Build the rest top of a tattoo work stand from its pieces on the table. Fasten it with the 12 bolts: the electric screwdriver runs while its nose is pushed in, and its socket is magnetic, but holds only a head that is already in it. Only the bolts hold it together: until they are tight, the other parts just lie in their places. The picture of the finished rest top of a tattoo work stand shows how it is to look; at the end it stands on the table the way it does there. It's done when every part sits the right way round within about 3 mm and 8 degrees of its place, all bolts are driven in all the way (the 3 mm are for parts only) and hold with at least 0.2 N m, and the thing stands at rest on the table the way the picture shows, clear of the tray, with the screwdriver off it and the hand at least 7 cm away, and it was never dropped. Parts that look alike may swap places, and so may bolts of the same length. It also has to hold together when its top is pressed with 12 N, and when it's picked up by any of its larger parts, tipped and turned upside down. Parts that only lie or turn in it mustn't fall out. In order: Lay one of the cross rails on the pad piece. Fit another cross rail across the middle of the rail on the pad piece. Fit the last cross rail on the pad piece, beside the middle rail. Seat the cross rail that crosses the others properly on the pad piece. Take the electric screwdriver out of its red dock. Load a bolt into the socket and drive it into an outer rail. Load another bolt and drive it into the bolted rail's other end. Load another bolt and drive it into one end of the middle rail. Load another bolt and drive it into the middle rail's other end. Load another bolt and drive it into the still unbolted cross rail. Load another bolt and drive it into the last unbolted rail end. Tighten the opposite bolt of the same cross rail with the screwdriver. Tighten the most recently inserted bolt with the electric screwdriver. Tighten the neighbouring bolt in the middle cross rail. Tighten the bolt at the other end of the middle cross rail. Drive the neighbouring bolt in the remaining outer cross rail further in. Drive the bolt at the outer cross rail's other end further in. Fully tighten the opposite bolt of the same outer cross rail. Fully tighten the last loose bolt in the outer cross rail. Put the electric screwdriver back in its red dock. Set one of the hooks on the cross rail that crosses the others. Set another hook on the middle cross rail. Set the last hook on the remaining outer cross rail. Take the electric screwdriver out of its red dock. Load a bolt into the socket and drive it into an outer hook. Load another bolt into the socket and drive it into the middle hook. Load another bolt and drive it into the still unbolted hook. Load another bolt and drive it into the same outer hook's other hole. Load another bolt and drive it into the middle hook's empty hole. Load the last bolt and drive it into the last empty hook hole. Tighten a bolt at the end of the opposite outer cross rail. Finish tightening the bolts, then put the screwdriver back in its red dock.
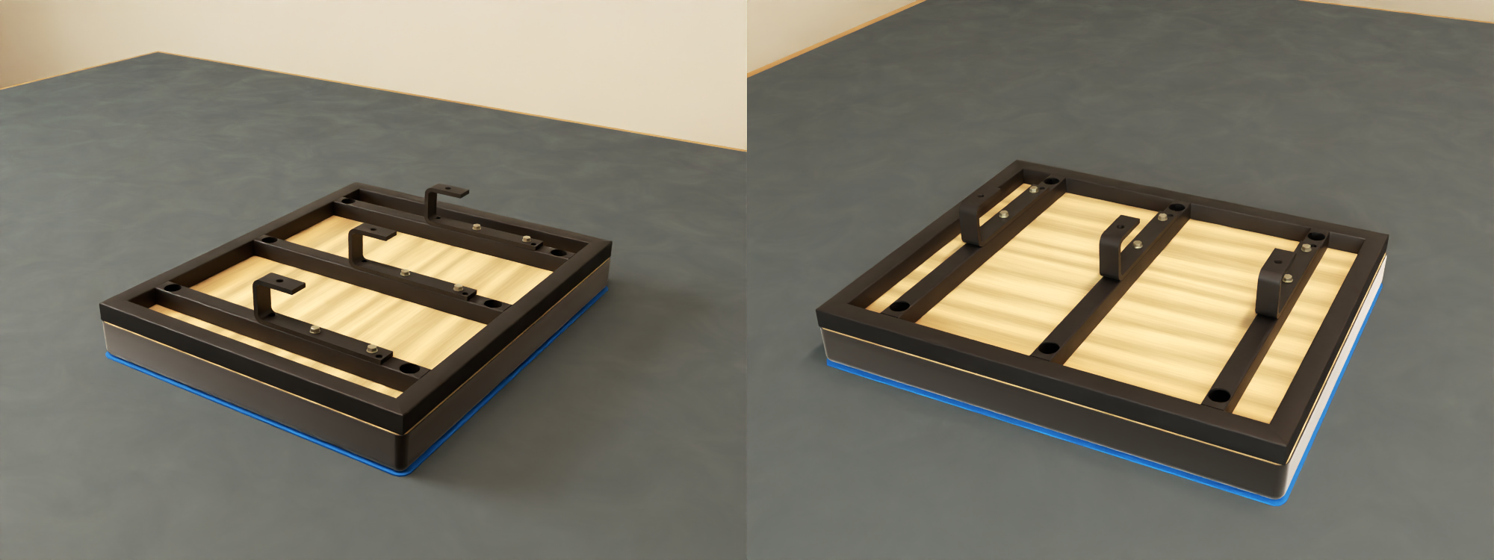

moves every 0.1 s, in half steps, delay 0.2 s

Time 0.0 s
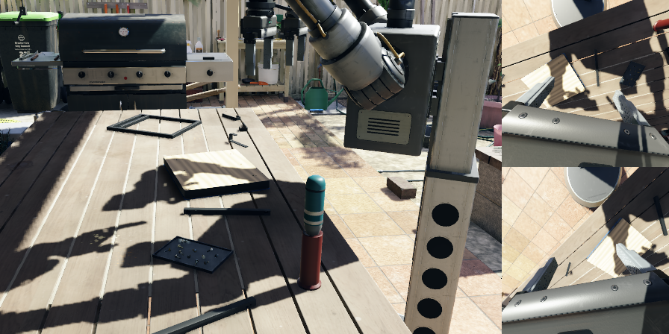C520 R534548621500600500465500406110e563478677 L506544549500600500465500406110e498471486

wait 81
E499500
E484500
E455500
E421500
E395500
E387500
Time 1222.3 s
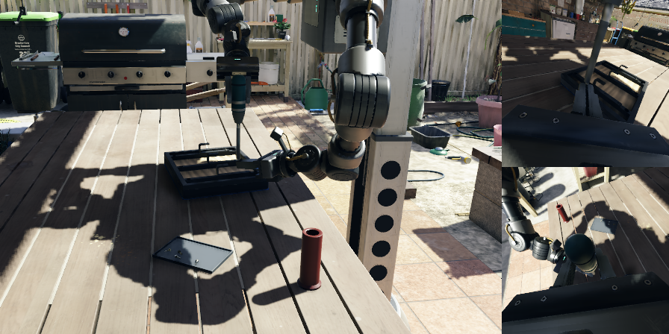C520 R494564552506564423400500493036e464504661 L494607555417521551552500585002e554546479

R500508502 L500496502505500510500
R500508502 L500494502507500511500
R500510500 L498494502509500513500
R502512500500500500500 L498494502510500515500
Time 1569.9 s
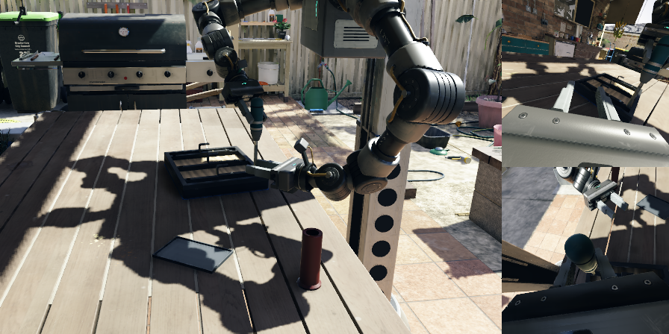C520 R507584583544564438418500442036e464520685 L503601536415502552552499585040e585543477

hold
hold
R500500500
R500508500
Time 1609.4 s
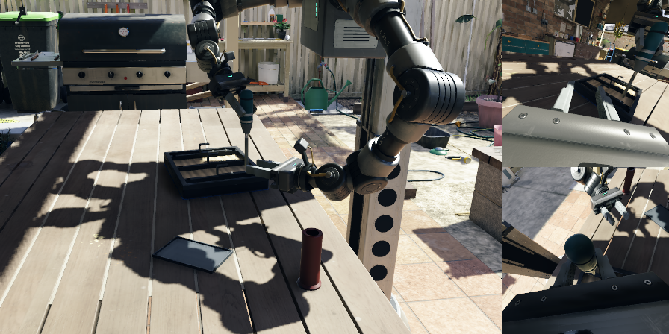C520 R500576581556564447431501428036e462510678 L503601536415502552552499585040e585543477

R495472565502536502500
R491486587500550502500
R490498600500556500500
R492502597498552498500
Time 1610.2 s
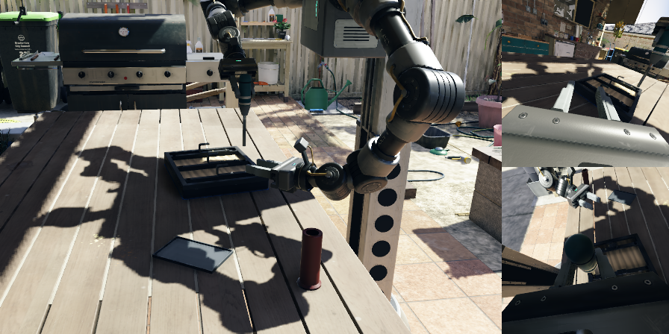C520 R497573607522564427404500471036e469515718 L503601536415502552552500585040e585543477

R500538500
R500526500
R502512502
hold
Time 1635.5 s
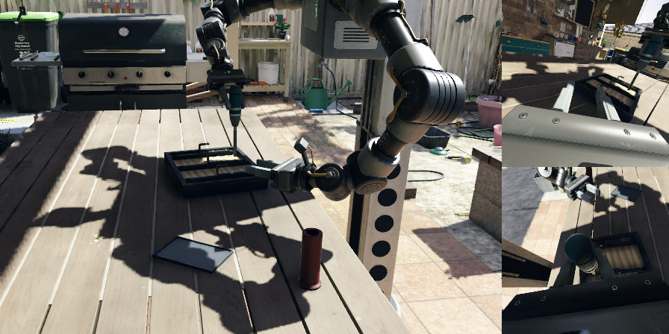C520 R489580605531564430409500459036e468517714 L503601536415502552552499585040e585544477

R458498486
R467498489
R477498494
R490498497
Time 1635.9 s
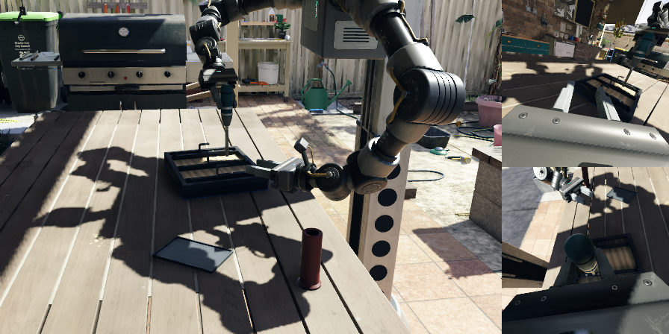C520 R483579603531564430409500459036e467516712 L503601536415502552552499585040e585544477

hold
hold
hold
hold
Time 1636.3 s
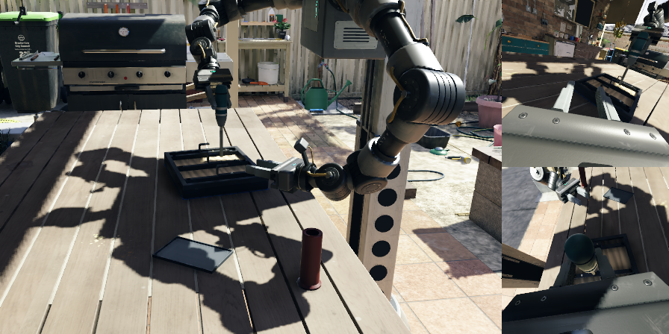C520 R480579602531564430409500459036e466516710 L503601536415502552552499585040e585544477

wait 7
R500506500
R502512500
R502518500
R500516502
hold
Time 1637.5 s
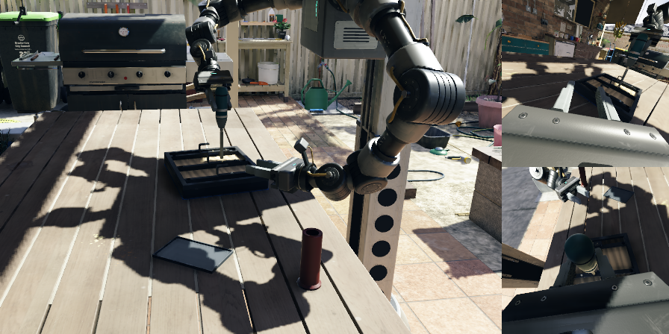C520 R480581602531564430409500459036e467517710 L503601536415502552552499585040e585544477

hold
R500502500
hold
hold
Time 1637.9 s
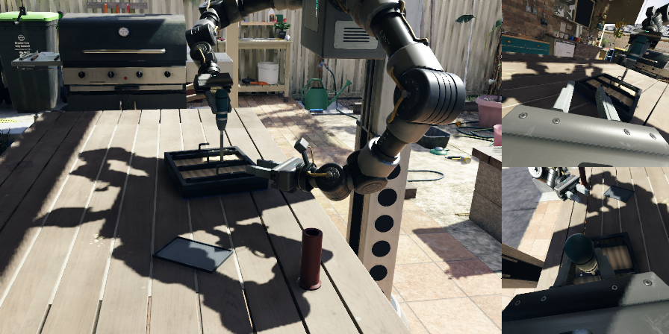C520 R480582602531564429409500459036e467518710 L503601536415502552552499585040e585544477

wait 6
R500498500500494500500
R502496502500486500500
R502494500500486500500
hold
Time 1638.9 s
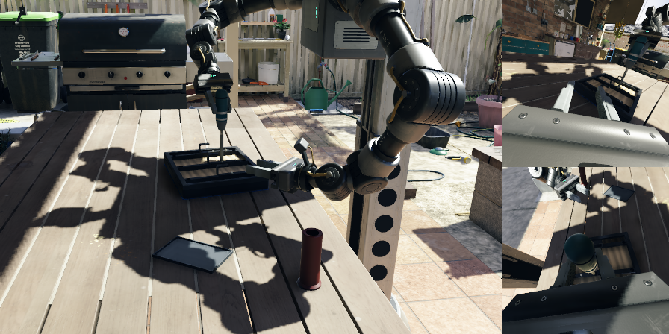C520 R480582602533564430410500457036e466517709 L503601536415502552552499585040e585544477

hold
R500498502
hold
hold
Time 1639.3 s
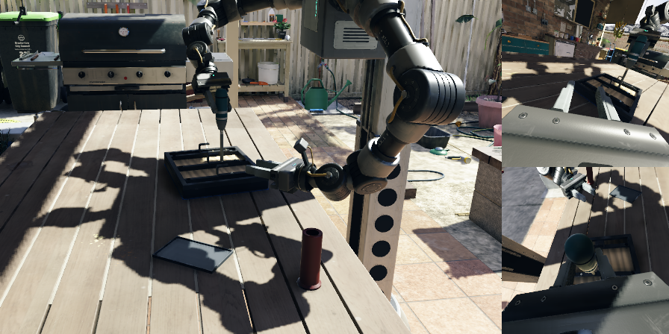C520 R480582602536564432412500453036e466516708 L502601536415502552552499585040e585544477

R500506500
R500518500500502500500
R500510500
R500496502
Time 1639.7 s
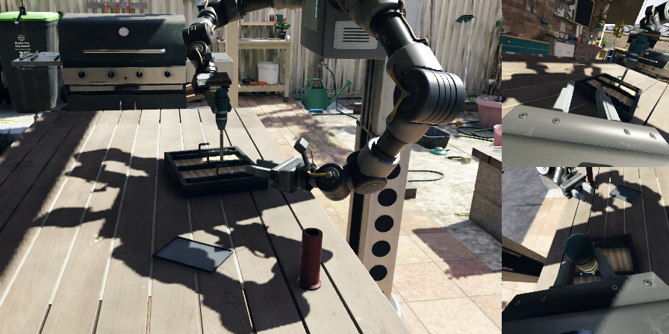C520 R480582602536564432412500453036e466517708 L503601536415502552552499585040e585543477

R500488502500502500500
hold
R500496498500502500500
hold
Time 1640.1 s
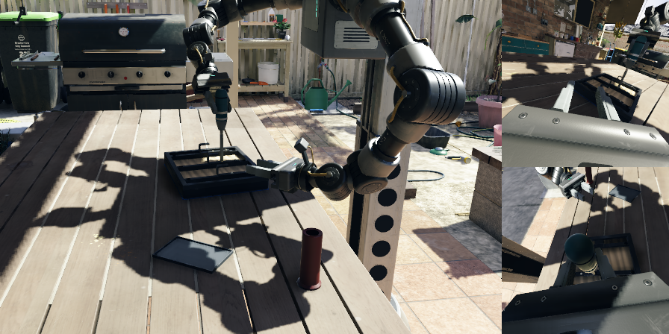C520 R480582602535564432411500454036e466517708 L503601536415502552552499585040e585544477

hold
hold
hold
hold
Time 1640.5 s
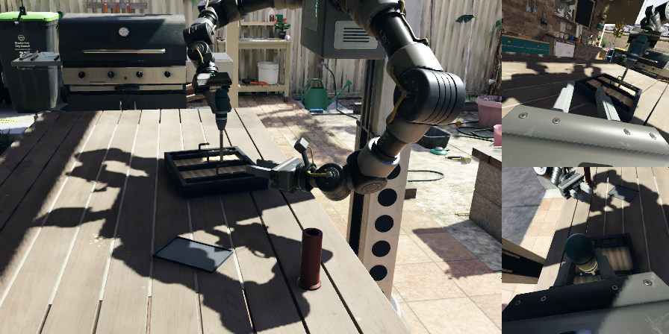C520 R480582602535564432411500455036e466517708 L503601536415502552552499585040e585543477

R500504502
R500516502
R502512502500502500500
R500498502
R500490500500504500500
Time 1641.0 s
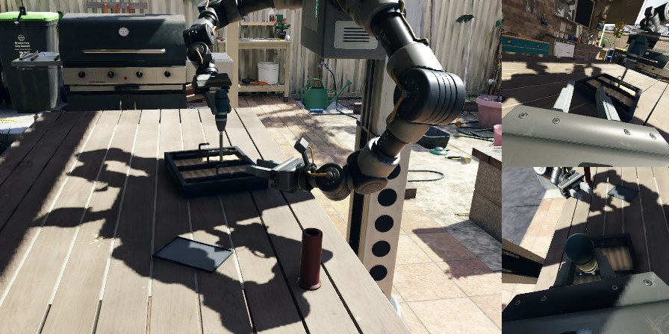C520 R480583602534564431411500455036e466518708 L503601536415502552552499585040e585543477

hold
hold
R500496502
R500496502
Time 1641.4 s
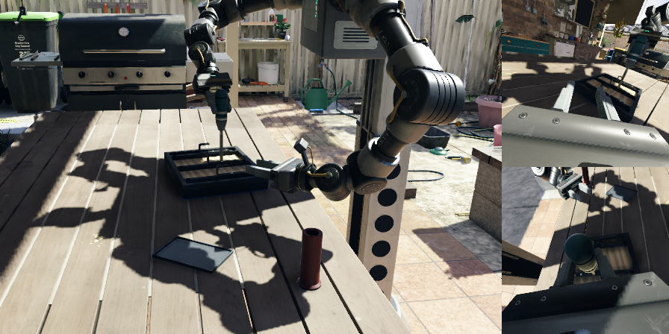C520 R480582602533564431410500457036e466517709 L502601536415502552552499585040e585544477

hold
hold
hold
R500506500
R502518502500502500500
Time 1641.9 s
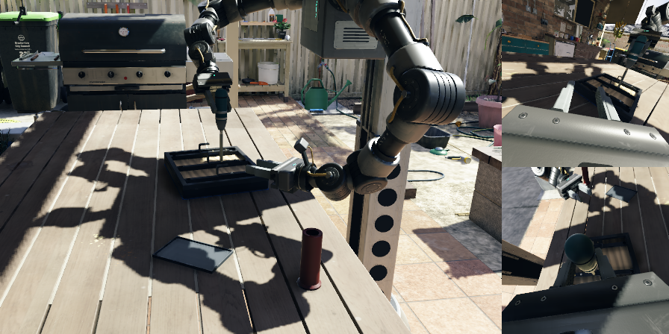C520 R480582602533564431410500457036e466517709 L503601536415502552552499585040e585543477

R502512502
R502496502
R500488500500502500500
R498494500500502500500
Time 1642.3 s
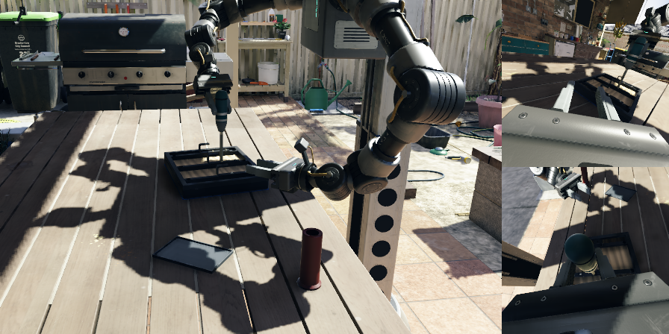C520 R480582602533564430410500457036e467518709 L503601536415502552552500585040e585544477

R500494500
hold
hold
hold
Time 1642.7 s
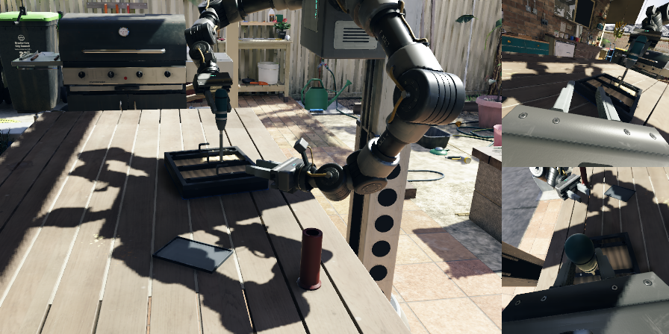C520 R480582602532564430409500458036e467518710 L502601536415502552552499585040e585544477

hold
hold
R500504500500502500500
R500518502e502506498
hold
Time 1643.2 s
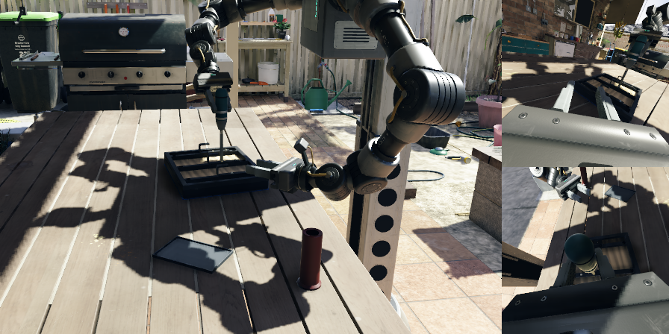C520 R480582602532564430409500458036e467518710 L503601536415502552552499585040e585543477

R500500502500502500500
R500488500
R500492500500502500500
R500494500500502500500
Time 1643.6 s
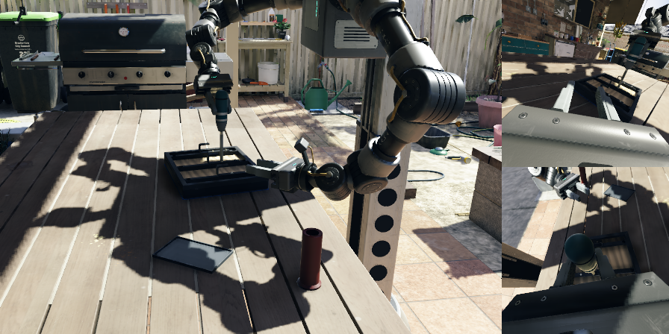C520 R480582602531564430409500460036e467517710 L503601536415502552552500585040e585543477

hold
hold
R500498500
hold
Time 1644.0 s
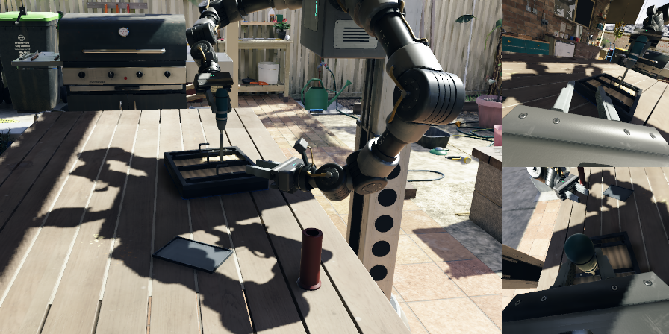C520 R480582602530564430408500460036e467517710 L503601536415502552552499585040e585543477

hold
R500504500
R500518502
R500516502500502500500
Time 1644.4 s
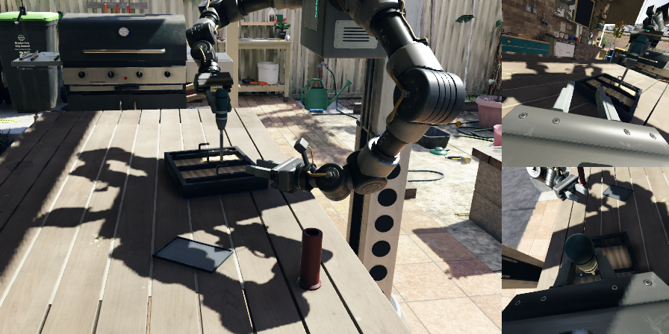C520 R480582602530564430408500460036e467517710 L502601536415502552552499585040e585543477

R500500502
R500488500500502500500
R500490500500502500500
R500490500500502500500
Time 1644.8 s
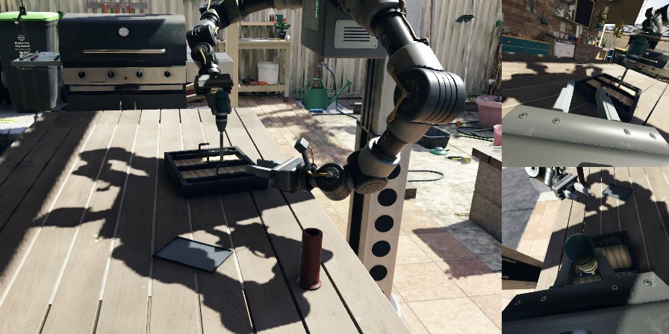C520 R480583602530564429408500461036e467518710 L503601536415502552552500585040e585543477

hold
hold
hold
hold
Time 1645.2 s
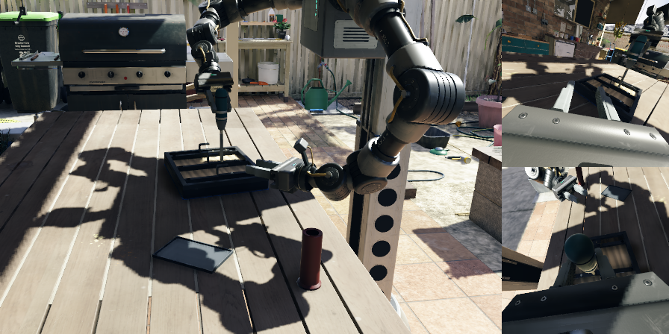C520 R480582602529564429407500462036e467518711 L503601536415502552552499585040e585543477

hold
R500506500
R500518502500502500500
R500518502
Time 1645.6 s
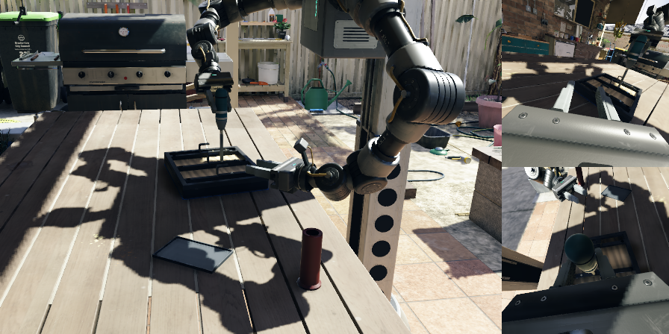C520 R480582602529564429407500462036e467518711 L502601536415502552552499585040e585543477

R500498500
R500498500500500500500
hold
hold
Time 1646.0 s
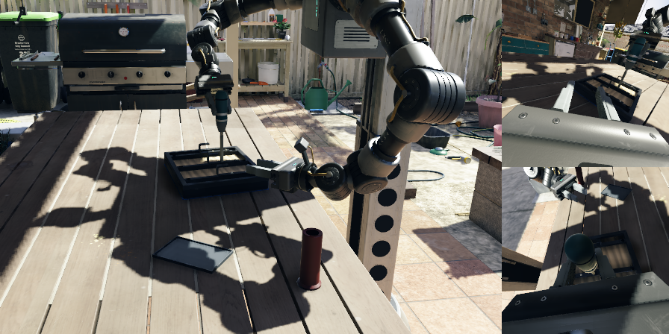C520 R480583602529564429407500462036e467519710 L503601536415502552552499585040e585543477

hold
hold
hold
hold
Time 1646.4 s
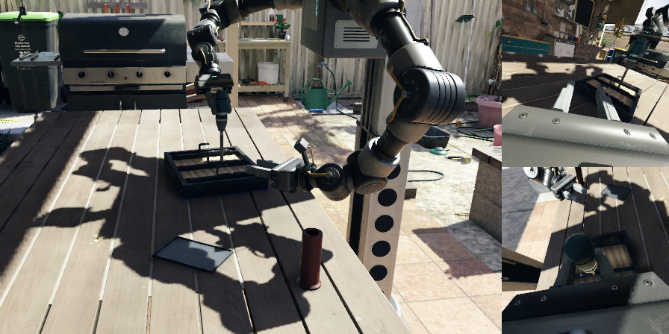C520 R480583602529564429407500463036e467519711 L503601536415502552552499585040e585543477

hold
R500498500500490500500
R500494502500480500500
R500494500500482500500
R500494500
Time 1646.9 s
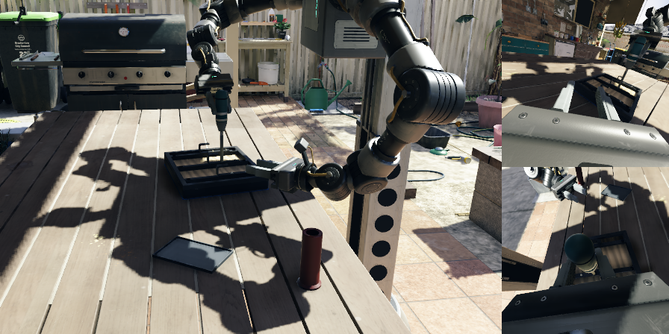C520 R480583602532564430409500459036e466518709 L503601536415502552552499585040e585543477

hold
hold
hold
hold
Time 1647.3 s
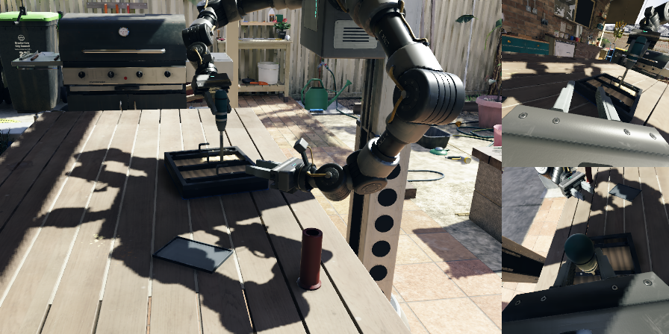C520 R480583602536564432411501454036e466517708 L503601536415502552552499585040e585543477

hold
hold
R502508502
R502520502
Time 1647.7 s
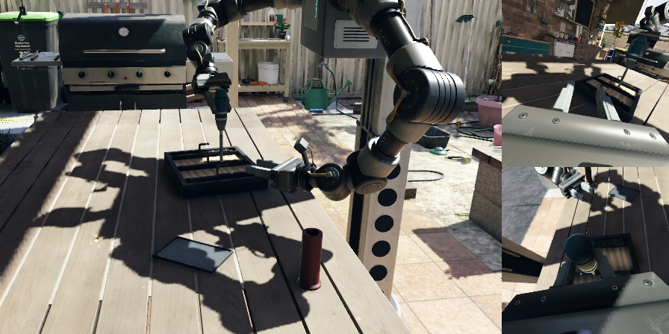C520 R480582602536564432411500454036e466517708 L503601536415502552552499585040e585543477

R502514502
R500494500
R500488498500502500500
R500492498500504500500
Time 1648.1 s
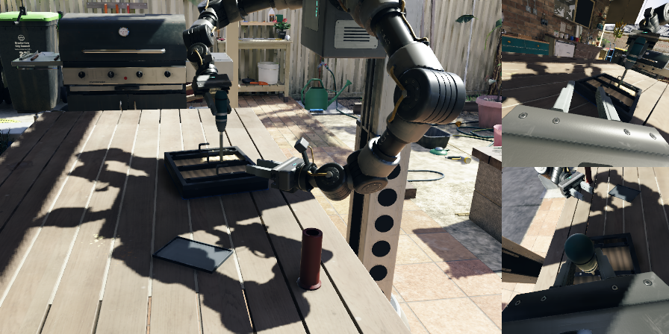C520 R480583602536564432411500454036e466517708 L503601536415502552552500585040e585543477

R500494500
hold
hold
hold
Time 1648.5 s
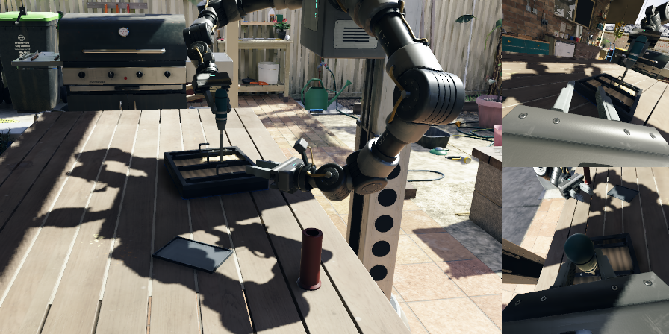C520 R480582602534564431411500455036e466517709 L503601536415502552552499585040e585543477

hold
hold
R502494502500498500500
R502488502500496500500
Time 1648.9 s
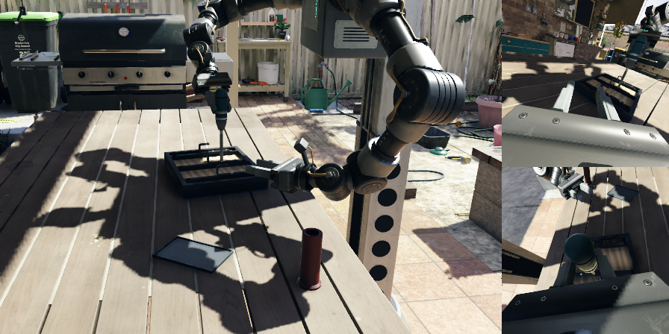C520 R480582602535564431411500455036e466517709 L502601536415502552552499585040e585543477

R500488500500496500500
R500492500
hold
hold
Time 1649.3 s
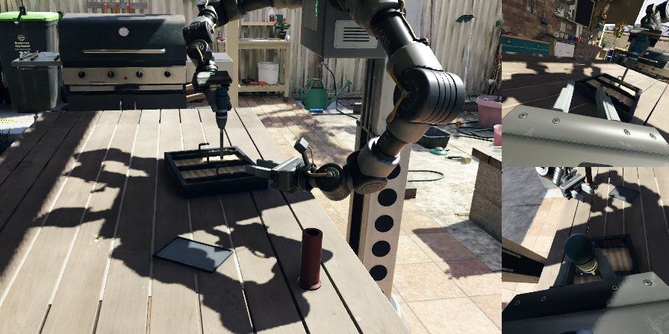C520 R480581602536564432411500453036e466516708 L503601536415502552552499585040e585543477

hold
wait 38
R500500500
R500506500
R502510500
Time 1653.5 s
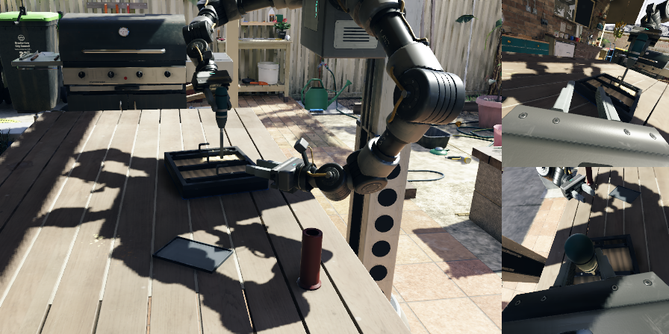C520 R480580602536564432412500453036e466515708 L503601536415502552552499585040e585543477

R502510500
R500508500
hold
hold
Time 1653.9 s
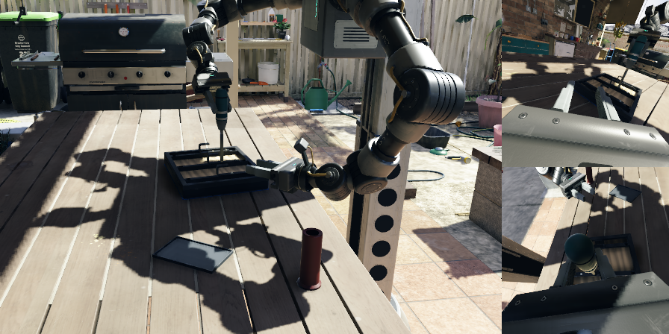C520 R480582602536564432412500453036e466517708 L503601536415502552552499585040e585543477

hold
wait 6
R500498500498498500500
R500496500498492500500
R502492500500486500500
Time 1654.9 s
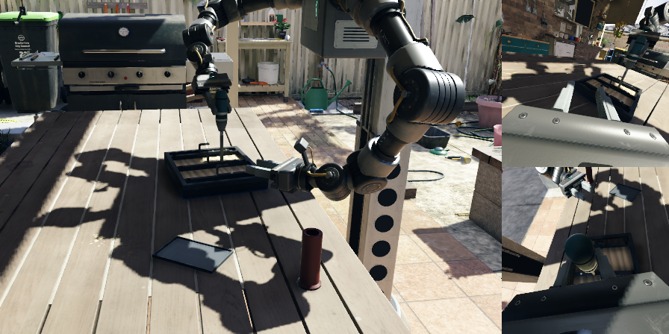C520 R480583602536564432412500453036e466517708 L503601536415502552552499585040e585543477

R502492500500488500500
R500492500
hold
hold
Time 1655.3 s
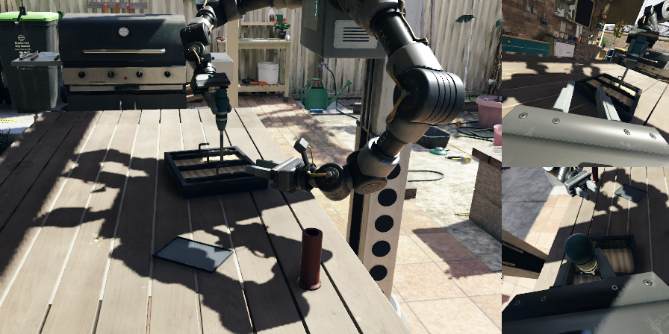C520 R480582602541564435415501447036e465515705 L502601536415502552552499585040e585543477

hold
R500500500
R502510500
R502518500
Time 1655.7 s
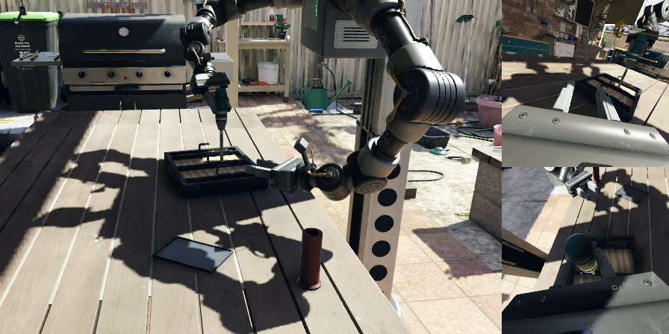C520 R480582602541564435415500447036e465515705 L503601536415502552552499585040e585543477

R500508502500502500500
R500492502
R500490502
R500496500500502500500
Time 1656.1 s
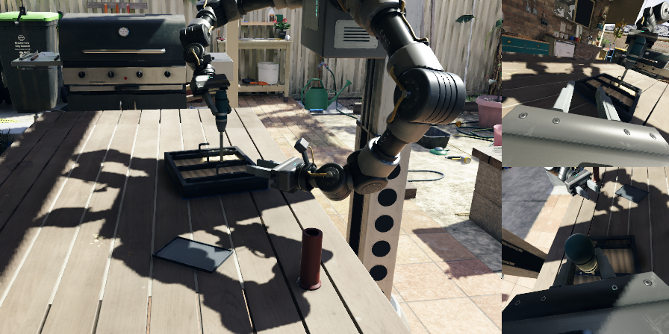C520 R480583602540564435415500448036e465516706 L503601536415502552552500585040e585543477

R500496500
hold
hold
hold
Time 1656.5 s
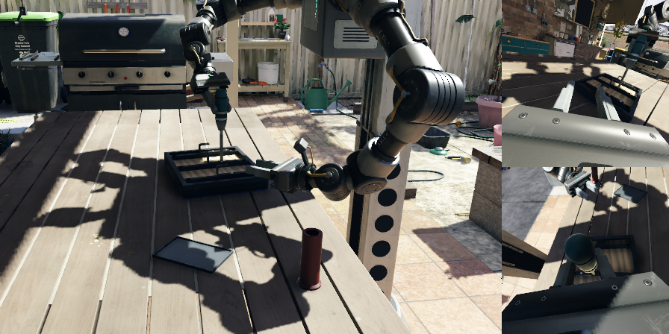C520 R480582602540564434414501448036e465516706 L502601536415502552552499585040e585543477

hold
R500500500
R500510500
R500518500500502500500
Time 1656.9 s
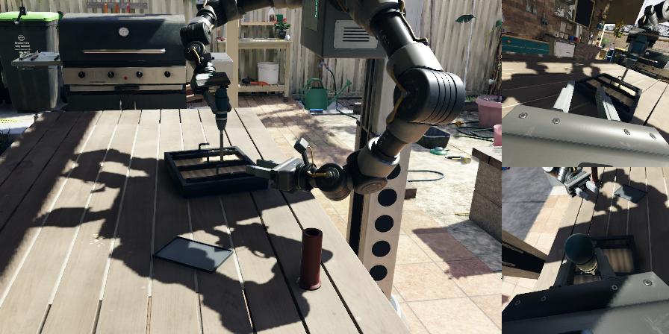C520 R480582602540564434414501449036e465516706 L503601536415502552552499585040e585543477

R500508500
R500490502498502500500
R498500500500500500500
hold
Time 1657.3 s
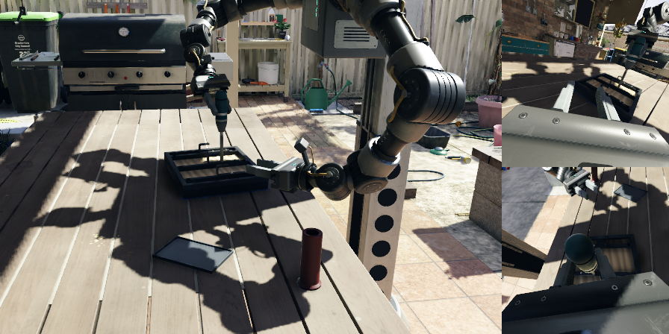C520 R480583602539564434414500449036e465516706 L503601536415502552552499585040e585543477

hold
hold
hold
hold
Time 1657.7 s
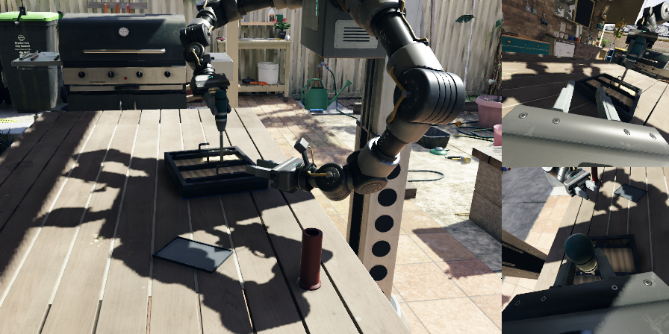C520 R480583602540564434414501449036e465516706 L503601536415502552552499585040e585543477

R500500500
R500494500
R500492500
R500492500
hold
